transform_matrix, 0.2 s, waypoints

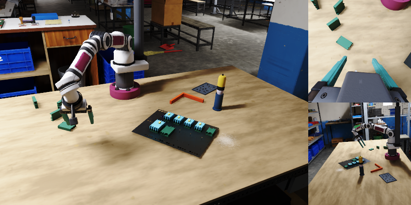R 337 -295 79, -48 14 -87, 28 96 0, 80. Camera 1222 -380 621, -80 37 -47, 41 91 2
matrix: -0.831 0.280 -0.480 0.337 0.241 0.960 0.144 -0.295 0.501 0.004 -0.865 0.079; gripper: 0.080

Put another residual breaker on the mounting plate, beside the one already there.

matrix: -0.793 0.395 -0.464 0.302 0.343 0.919 0.196 -0.333 0.504 -0.004 -0.864 0.084
